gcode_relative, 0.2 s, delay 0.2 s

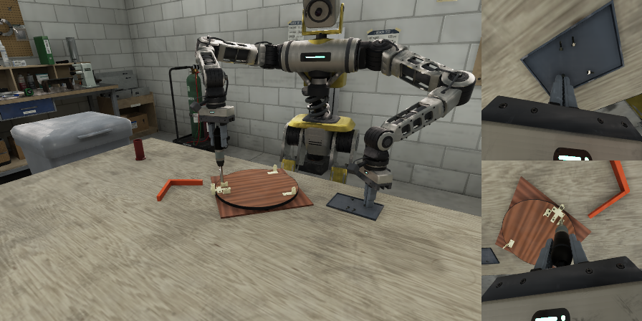R 524 -196 183, 2 2 -100, 0 -100 -2, 30. L 418 279 16, 0 -1 -100, -77 -64 1, 2. Base. Camera 1280 329 481, -80 -47 -37, -49 87 -4

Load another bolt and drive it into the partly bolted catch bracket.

T1 G91 G1 X0.0 Y0.0 Z0.0 A0.0 B0.0 C0.0 S20.2
T2 G91 G1 X-2.0 Y-6.7 Z13.9 A-4.1 B-1.6 C-1.1 S0.0
